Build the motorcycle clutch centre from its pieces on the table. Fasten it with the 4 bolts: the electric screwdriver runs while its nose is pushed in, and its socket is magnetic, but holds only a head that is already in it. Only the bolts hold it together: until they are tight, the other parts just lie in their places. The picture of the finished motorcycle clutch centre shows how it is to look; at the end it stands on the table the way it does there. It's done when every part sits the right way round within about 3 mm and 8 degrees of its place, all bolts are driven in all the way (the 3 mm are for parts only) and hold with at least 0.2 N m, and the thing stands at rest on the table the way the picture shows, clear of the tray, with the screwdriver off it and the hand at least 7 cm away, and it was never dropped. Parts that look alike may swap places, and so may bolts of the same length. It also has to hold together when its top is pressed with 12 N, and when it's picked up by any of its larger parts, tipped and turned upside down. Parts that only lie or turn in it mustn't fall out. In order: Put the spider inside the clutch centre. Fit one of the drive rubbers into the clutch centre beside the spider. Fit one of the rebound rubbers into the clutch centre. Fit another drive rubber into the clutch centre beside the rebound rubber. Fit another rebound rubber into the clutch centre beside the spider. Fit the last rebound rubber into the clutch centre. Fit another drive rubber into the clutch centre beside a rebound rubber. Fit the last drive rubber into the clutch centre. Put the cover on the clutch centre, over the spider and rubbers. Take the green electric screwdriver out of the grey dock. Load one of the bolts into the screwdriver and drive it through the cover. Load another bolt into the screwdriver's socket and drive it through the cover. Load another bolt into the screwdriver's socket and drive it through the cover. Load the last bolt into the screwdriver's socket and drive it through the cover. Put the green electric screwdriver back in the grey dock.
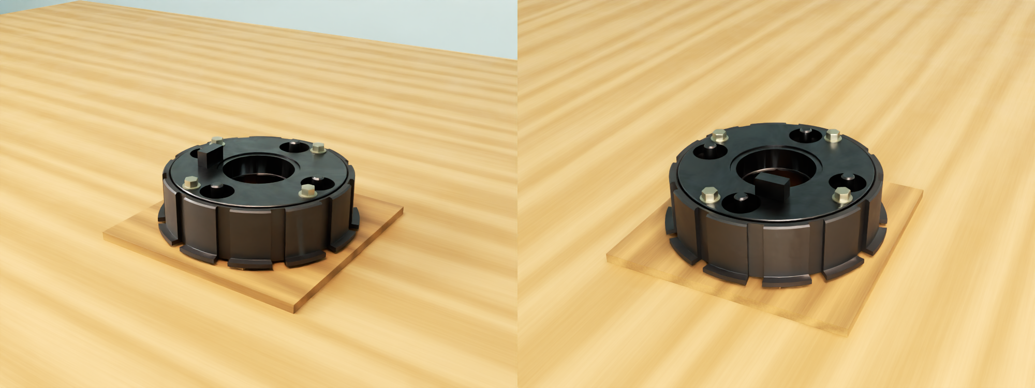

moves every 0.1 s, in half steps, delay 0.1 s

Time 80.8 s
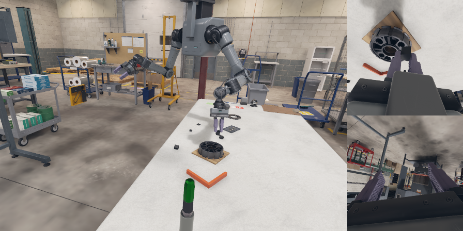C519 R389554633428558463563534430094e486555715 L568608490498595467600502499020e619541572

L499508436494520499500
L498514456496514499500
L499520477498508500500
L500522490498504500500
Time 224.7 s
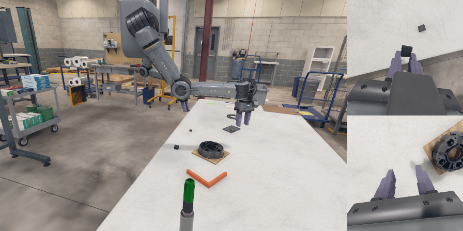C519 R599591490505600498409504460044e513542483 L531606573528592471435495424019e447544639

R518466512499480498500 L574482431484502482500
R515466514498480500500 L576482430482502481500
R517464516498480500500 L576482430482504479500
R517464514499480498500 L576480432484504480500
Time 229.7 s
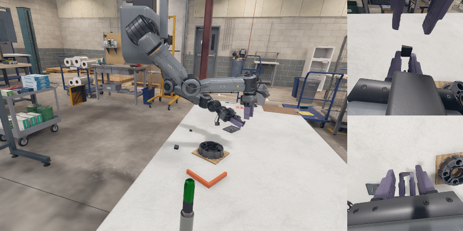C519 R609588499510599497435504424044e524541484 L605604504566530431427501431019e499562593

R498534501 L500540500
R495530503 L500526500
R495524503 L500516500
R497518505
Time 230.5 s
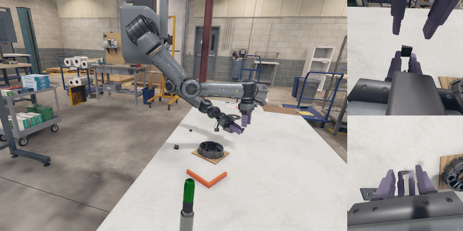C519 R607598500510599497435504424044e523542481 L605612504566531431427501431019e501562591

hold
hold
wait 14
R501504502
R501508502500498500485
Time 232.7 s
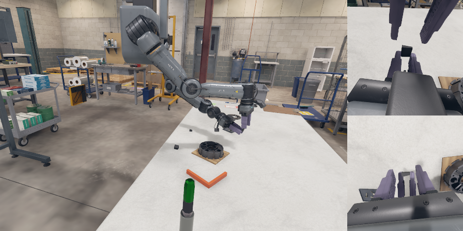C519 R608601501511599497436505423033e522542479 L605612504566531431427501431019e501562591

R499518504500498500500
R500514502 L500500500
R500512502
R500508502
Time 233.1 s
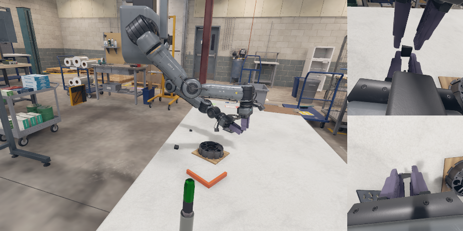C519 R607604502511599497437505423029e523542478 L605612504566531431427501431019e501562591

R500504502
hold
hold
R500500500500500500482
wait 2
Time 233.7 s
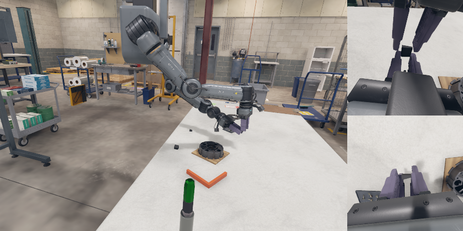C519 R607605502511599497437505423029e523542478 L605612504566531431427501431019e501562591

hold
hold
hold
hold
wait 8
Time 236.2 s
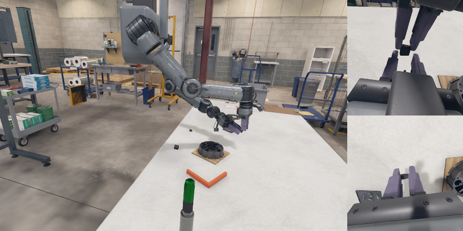C519 R607605502511599497437505423019e523542478 L604611505565531431427501432031e499562593

R503484497 L478490522
R501480496500498500500 L474490525
R493478494500494500500 L476488523
R483480492500490498500 L481488520
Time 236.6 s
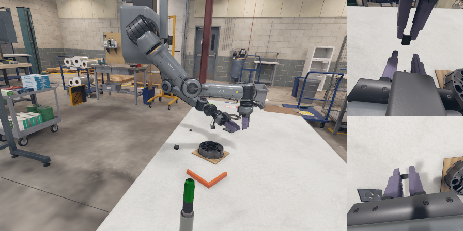C519 R607601501511599498438505422019e522543479 L598609510565531431427501432031e492564598

R469488491501484496500 L486494515
R457494492501476494500 L492498508
R445504489499472494500e441546515 L495500503
R440510486499470494500e428550518
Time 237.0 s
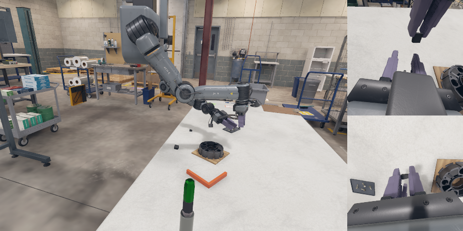C519 R598599499516599500452508412019e512551481 L596608512565531431427501432031e490565600

R436512485500466492500
R435512487498466491500e421542514
R437512487496466491500e417538513
R437512489498468491500e418532509
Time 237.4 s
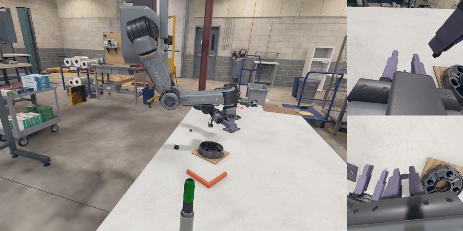C519 R586601496521598503474509404019e499558484 L596608512565531431427501432031e490565600

R437510487498468491500
R438510485496466489500e419520495
R438510485496466489500e413520487
R436512485496468491500e413514483
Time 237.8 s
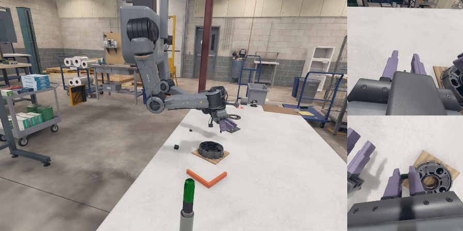C519 R570604493529596508503508400019e477565484 L596608512565531431427501432031e490565600

R442512486496470491500e423508471
R449512488496474491500e433506453
R459516490496478491500
R469520493497484493500
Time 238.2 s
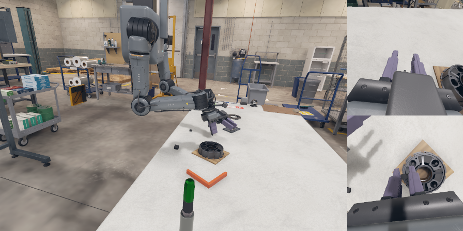C519 R559607491533594511523503403019e462566473 L596608512565531431427501432031e490565600

R481522495499490496500
R490524500
R496522501
R498522500
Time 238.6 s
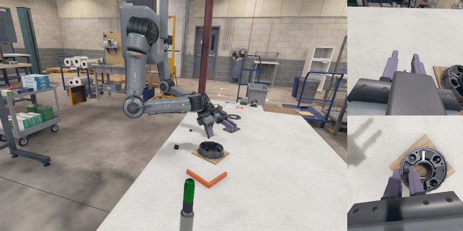C519 R556611490535593512527502404019e457564460 L596608512565531431427501432031e490565600

R499520498
R498516500
R500510500
R500508500
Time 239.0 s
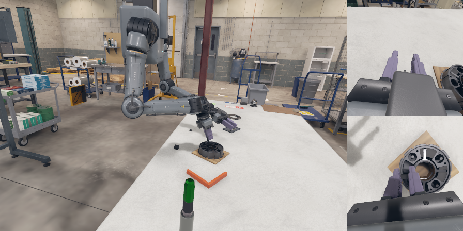C519 R556615490535593512527502404019e457562455 L596608512565531431427501432031e490565600

hold
hold
hold
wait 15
R502500500499498498500
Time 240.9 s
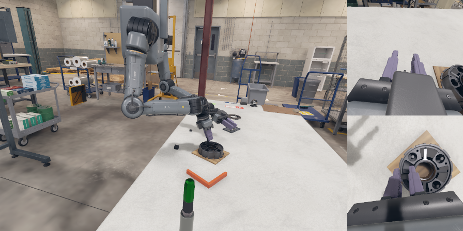C519 R556616490535593512527502404019e457562455 L596608512565531431427501432031e490565600

R502502500497498493500
R500504500495500488500
R498506500490500483500 L500500500
R496506499490500483500
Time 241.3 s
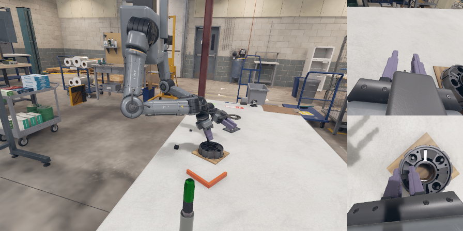C519 R556616490540591509528497404019e457558443 L596608512565531431427501432031e490565600

R497506497493500486500
R498506500496500491500
R498506500
R500506502
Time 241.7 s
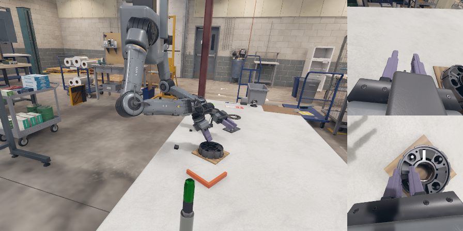C519 R555618490548588504527490404019e458554435 L596608512565531431427501432031e490565600

R498504501
R496502501500500502500
R496502501501500504500
R501502502504500509500
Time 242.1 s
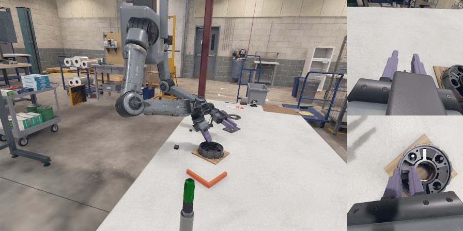C519 R555618490547588504527490404019e458554435 L596608512565531431427501432031e490565600

R503504503508500516500
R504506499510500519500
R502508499508500516500
R502508499505500512500
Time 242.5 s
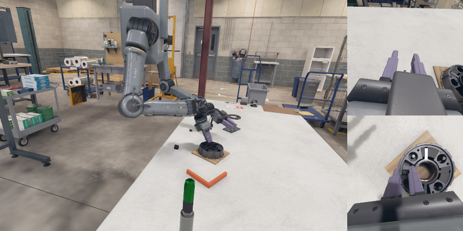C519 R555619490539592509528497404019e457559445 L596608512565531431427501432031e490565600

R502506500503500507500
hold
hold
hold
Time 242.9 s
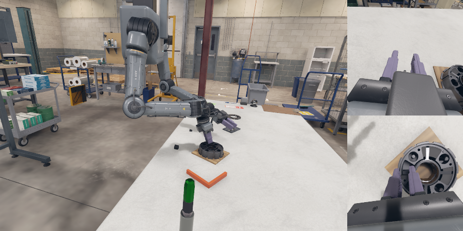C519 R556620490533594511528501404019e459561451 L596608512565531431427501432031e490565600

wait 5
R502500500500500500515
R502500500500500500507
hold
hold
R500500500
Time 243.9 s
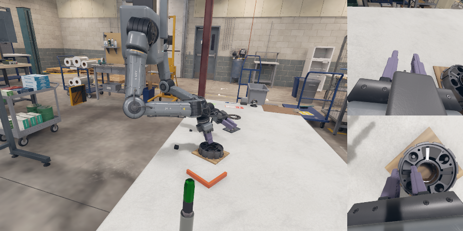C519 R556620490533594511528501404026e459561451 L596608512565531431427501432031e490565600

hold
R498500500500500502500
R498500500498500508500
R499498498494502515500
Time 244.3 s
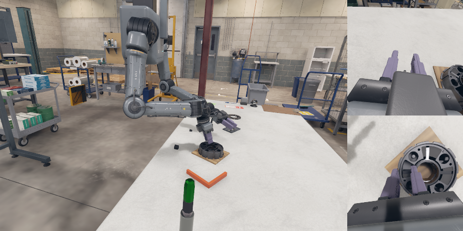C519 R555620490532594511528501404026e459561451 L596608512565531431427501432031e490565600

R498494500492500523500
R499492498491500529500e551524650
R496492499491500531500
R491496502491500529500e545496632
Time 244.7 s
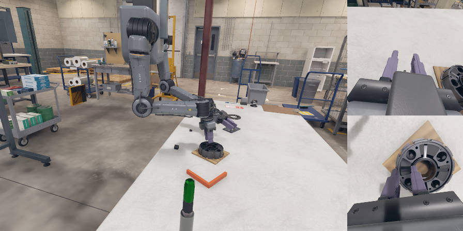C519 R555619489513599505527501404026e470566481 L596608512565531431427501432031e490565600

R492496500492500523500
R493496496494500515474e514494534
R498498500
R498502500
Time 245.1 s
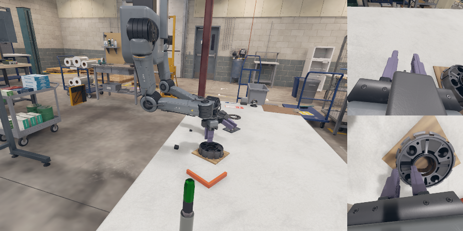C519 R554618489501600502527501404026e474565491 L596608512565531431427501432031e490565600

R500504500
R500506500
R500506500
R500508500
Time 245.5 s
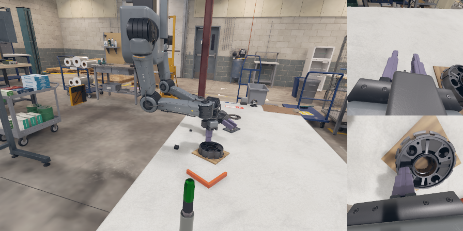C519 R554619489501600501527501404000e473565490 L596608512565531431427501432031e490565600

R500510502
R500510500
R500510498
R500510500
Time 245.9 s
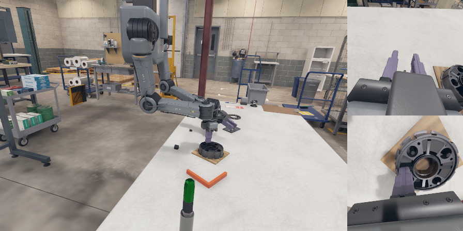C519 R554622489501600501527501404000e473565486 L596608512565531431427501432031e490565600

R500510500
R500510500
R500508500
hold
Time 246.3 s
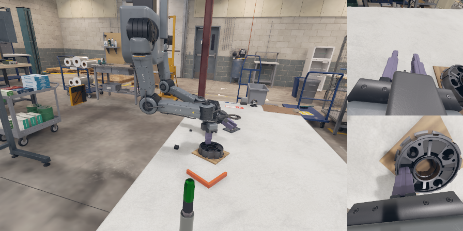C519 R554623489501600501527501404000e473565484 L596608512565531431427501432031e490565600

hold
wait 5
R500504500
R500500500
R500492500
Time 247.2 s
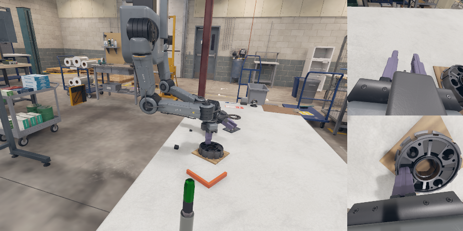C519 R554623489501600501527501404000e473565485 L596608512565531431427501432031e490565600

R500484500
Re486500509
Re479502493
Re480502489
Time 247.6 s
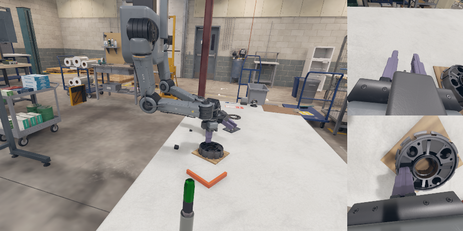C519 R554621489501600502527501404000e471566487 L597608512565531431427501432031e490565600

R500500500500500500500e482502490
R500500500e482502490
R498492500500500500540
R498474500500500500540
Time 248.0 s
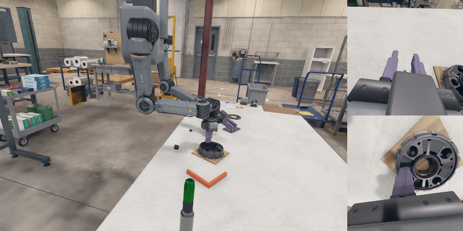C519 R554621489501600502527501404000e468566486 L596608512565531431427501432031e490565600

R502460500500500500540
R502456500500500500540
R500458500500500500540
R500464500500500500540e500496518
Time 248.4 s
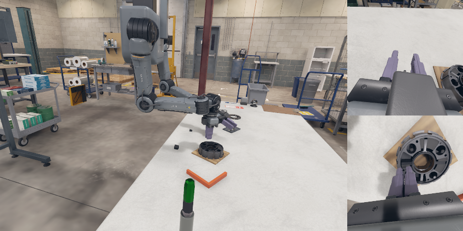C519 R554612489501600502527502404022e469565493 L596608512565531431427501432031e490565600

R500472500500500500531
R500482500
R500490500e499502496
hold
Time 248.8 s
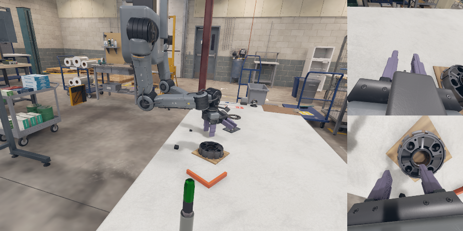C519 R554607489501600502527502404060e468565495 L596608512565531431427501432031e490565600

hold
hold
hold
hold
hold
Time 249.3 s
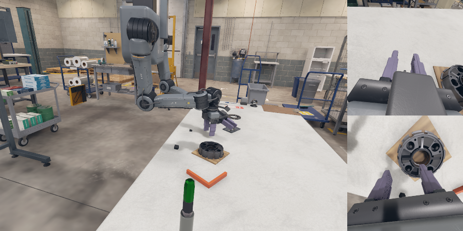C519 R554607489501600502527502404060e468565494 L596608512565531431427501432031e490565600

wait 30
R500498500 L500496500
R500486500e502486500 L500484500e499486498
R500470500e500468498 L500472500e499468498
R502464500e501460496 L500464500e500460498
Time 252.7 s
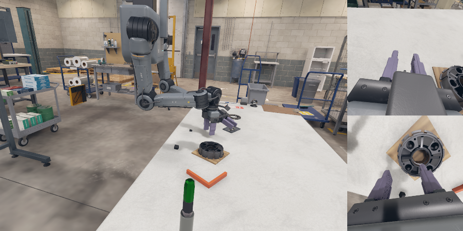C519 R554603489501600502527502404060e468561494 L596604512565531431427501432031e489562600

R500470500e500468498 L500468500e500466500
R500482500 L500482500
hold
L500500500
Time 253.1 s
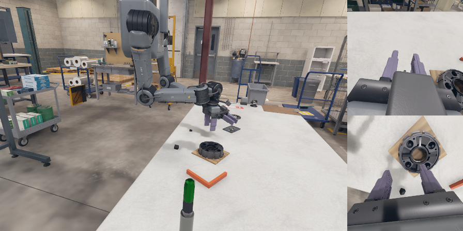C519 R554599489501600502527502404060e468557494 L596600512565531431427501432031e489558600

hold
hold
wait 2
B504500495
B513500482
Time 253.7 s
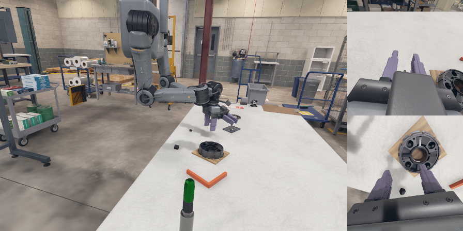C519 R554599489501600502527502404060e468557494 L596600512565531430427501432031e490558600

B526499465
B537497450
R507498496 L507496496 B544496440
B547496435
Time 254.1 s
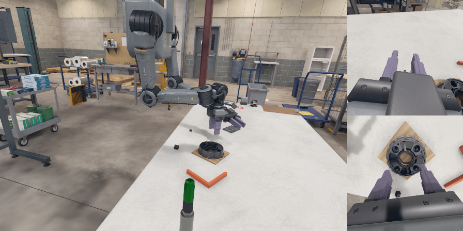C519 R559599476501600502516502401060e473557492 L604600494557530424420501441031e505558595

B546496436
B541497443
B533498455
L495502503500500500500 B522498470
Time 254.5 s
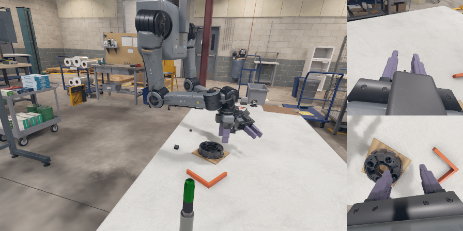C519 R565599453502600502496502400060e485557485 L613600461540530414409501458031e538558579

B509499487
hold
hold
hold
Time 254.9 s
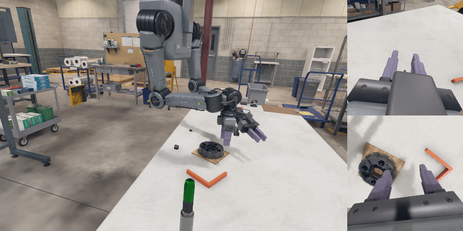C519 R565599451501600502494502400060e486557484 L612600458538531413408501460031e541558577

hold
hold
hold
hold
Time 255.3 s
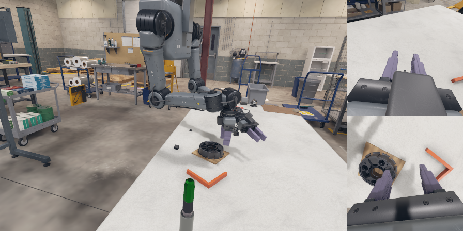C519 R565599450501600502494502400060e486557484 L613600458539530413408501460031e541558577

hold
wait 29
R500500498500502500500 L498500501
R503498495499504498500 L495498503504502499500
R509494490497508495500 L489494504509506498469
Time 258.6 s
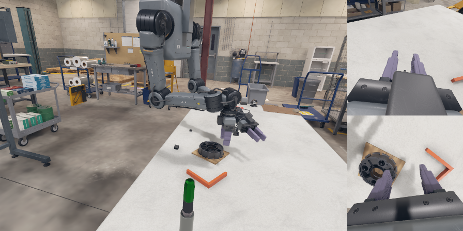C519 R565599450502600501492501400060e486557483 L612600458538531413408502460031e541558577

R514490485497512493500 L482492506513510499500
R520486478496518489500 L475488509517514498500
R525484471495524485500 L471484511521520497500
R529480466495526485500 L464484514523522497500
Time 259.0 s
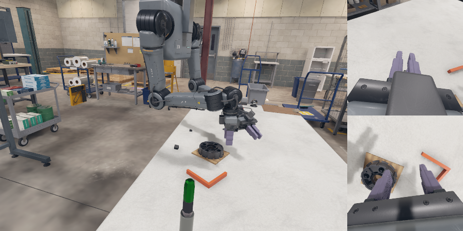C519 R569596445510599497479500402060e486558480 L607597460529542414405508471000e543558582

R531478464496526483500 L462484514525524498500
R531478464496528483500 L462486514523526497500
R529480466496528483500 L464488514523526497500
R526482469498524483500 L461490515523526497500
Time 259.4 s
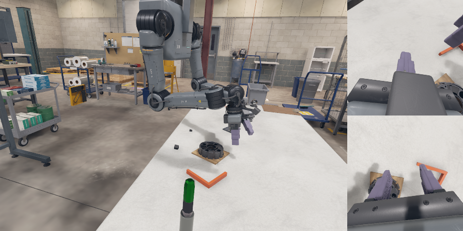C519 R576591437521597491459501409060e485558473 L599594464515556419401513491000e549556586

R521486474499518485500 L461492515523528497500
R516490483498514489500 L461498515521528499500
R511492488499510494500 L463500516521528499500
R504496493 L461504515521530499500
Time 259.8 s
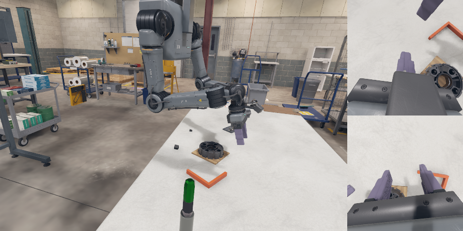C519 R579589433528595488450504414060e485558470 L591593467502567426402515511000e554555586

R502500499500502498500 L463506518518530500500
L463508518518530502500
L461506517518530502500
L461504515518532502500
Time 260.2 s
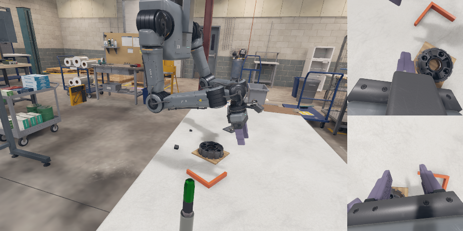C519 R580589433529595488448505415060e485558469 L582595472486578439408512537000e563551582

L461506517518532504500e545476474
L461506517516532504500e553470478
L463510518516532504500e551470477
L461512517515532506500e546470472
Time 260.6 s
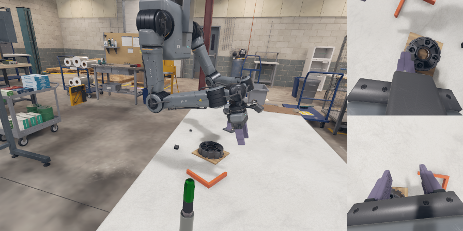C519 R580589433529595488448505415060e484558469 L574596476471584454419505559000e573546577

L459512517513532507500e542470471
L461514517513532507500e536470470
L462516520513532507500e533470467
L462518520512532509500e531468464
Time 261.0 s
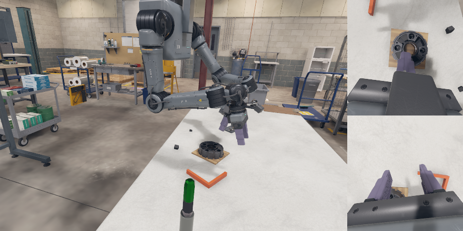C519 R580589433529595488448505415060e485559469 L565600480458586471436494576000e581540570

L462524520512532511500e528468461
L464528520510532511500e520470458
L462528520510532511500e513472454
L467528519508530510500e508474450
